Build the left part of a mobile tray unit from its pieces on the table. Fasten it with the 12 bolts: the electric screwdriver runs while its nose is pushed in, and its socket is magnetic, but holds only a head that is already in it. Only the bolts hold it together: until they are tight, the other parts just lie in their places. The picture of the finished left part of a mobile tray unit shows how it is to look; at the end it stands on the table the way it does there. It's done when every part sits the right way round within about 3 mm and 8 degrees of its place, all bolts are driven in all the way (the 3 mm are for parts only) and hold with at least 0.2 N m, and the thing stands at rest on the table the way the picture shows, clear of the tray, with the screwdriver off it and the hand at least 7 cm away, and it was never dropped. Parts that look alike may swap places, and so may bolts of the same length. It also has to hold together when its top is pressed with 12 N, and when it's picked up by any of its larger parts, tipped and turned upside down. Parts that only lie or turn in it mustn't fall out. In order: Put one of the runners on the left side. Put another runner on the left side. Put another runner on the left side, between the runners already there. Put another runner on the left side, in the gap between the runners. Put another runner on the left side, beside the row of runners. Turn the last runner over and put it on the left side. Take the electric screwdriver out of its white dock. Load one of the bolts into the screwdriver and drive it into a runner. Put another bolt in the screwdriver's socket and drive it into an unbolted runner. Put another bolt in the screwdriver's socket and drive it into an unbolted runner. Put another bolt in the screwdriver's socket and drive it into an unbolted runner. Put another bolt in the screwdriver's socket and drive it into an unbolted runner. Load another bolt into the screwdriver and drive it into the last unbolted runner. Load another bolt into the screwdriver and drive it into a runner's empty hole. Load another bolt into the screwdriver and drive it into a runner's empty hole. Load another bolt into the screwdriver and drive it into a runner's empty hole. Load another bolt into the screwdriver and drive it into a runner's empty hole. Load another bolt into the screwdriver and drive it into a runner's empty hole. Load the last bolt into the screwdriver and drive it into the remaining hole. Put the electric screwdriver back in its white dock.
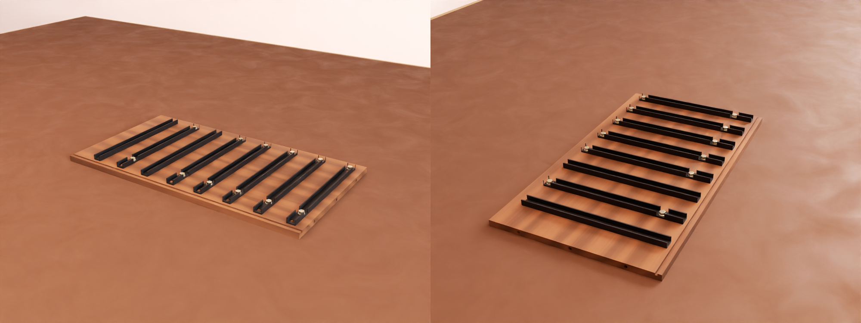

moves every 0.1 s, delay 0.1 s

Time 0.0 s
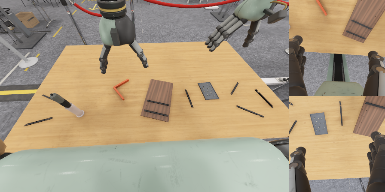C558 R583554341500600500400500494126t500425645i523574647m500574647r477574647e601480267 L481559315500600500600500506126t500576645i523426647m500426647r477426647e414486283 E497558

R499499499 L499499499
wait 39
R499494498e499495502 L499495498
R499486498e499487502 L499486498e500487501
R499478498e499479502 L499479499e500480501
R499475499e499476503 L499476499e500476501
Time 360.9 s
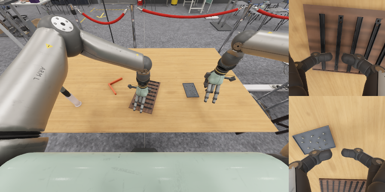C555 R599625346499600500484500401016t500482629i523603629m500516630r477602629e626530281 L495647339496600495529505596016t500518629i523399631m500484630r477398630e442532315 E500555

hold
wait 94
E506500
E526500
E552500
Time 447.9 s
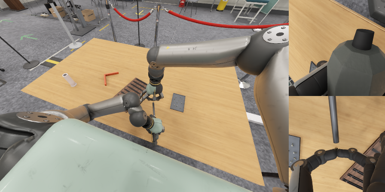C555 R513632327500599487400500499000t500492628i523587641m500506630r477586641e567530294 L526646284557582499418557500000t500501639i523533550m500517578r477533550e422618299 E520555

R500498492492499500500 L500499499m500472440
R500498494
R500500495 Lm500473441
R500501495 Lm500474441
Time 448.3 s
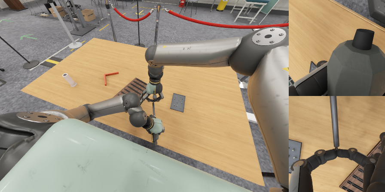C555 R513631325501597478400500498000t500492628i523587641m500506630r477586641e563531295 L526646284557582499418557500000t500501639i523533550m500517578r477533550e422618298 E520555

R500502496501500500500m500498500 Lm500471442
R500502496502499500500 L500499500500500500500e496498502
R500502496504499500500 L502497500500500496500m500472442e482498495
R500501496506500500500 L504495500500501491500e467501480
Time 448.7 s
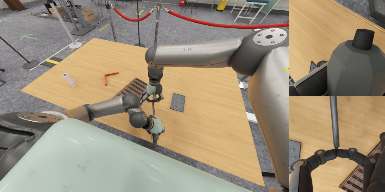C555 R513632325501598480400500497000t500492628i523587641m500506630r477586641e564531295 L526646284558581500419558499000t500501639i523533550m500517578r477533550e421618298 E520555

R501499496509500500500 L506493500500501486500m500470442
R501498496510500500500m500497499 L507491500500500482500m500471442
R500498497508500501500 L507490500500500480500m500472443
L506490501501500480500t500483492
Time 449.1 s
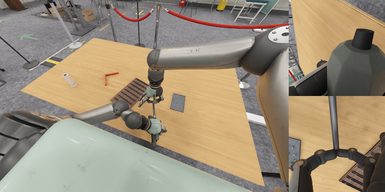C555 R513632324501600492400500497000t500491628i523587641m500506631r477586641e569530294 L529643284575567500433575499000t500500639i523533550m500517578r477533550e406620284 E520555

L506490501501500480500m500472440
Rm500497498 L505489501501500480500
L504489500501500481500m500474441
L503489500501500481500m500470442
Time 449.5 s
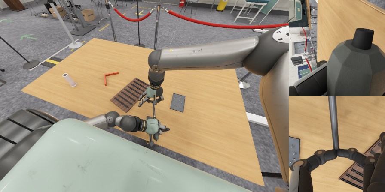C555 R513632325500600493400500497000t500492628i523587641m500506631r477586641e570530294 L532638284591542501458591500000t500500639i523533550m500517578r477533550e394618266 E520555

L503489500501501481500m500471442
Rt500502500m500496498 L502488500501501481500
R501500497m500496497 L502488500500500481500m500473442
L501489500500500482500m500470442
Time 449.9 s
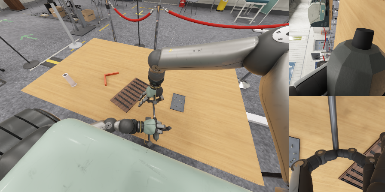C555 R513632325500600493400500497000t500493627i523587641m500506631r477586641e570530294 L533633285599515502485599501000t500500638i523533550m500517578r477533550e391617257 E520555

R501499498 L500492500500501488500m500471442
R501499499 Lm500472440
R500499502m500497498r500501500 Lm500474441
R500500506 Lm500472443
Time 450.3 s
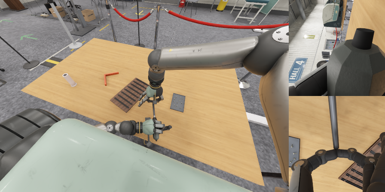C555 R513632325500600493400500497000t500493628i523587641m500505630r477586641e570530294 L533630285600500502500600501000t500500638i523533550m500517578r477533550e392618253 E520555

R501499509 Lm500472440
R501499510 Lm500471443
R500499506 Lm500472443
R500499501 L501499498
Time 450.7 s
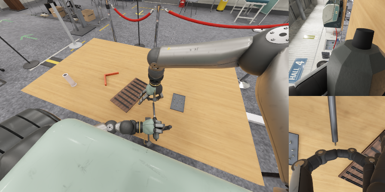C555 R513632329500600493400500497000t500493628i523587641m500505630r477587641e568530294 L533630285600500501500600501000t500500638i523533550m500517578r477533550e392618254 E520555

Lm500470442
R501499499 Lm500471442
Lm500472442
Lm500474441
Lm500471442
Lm500472440
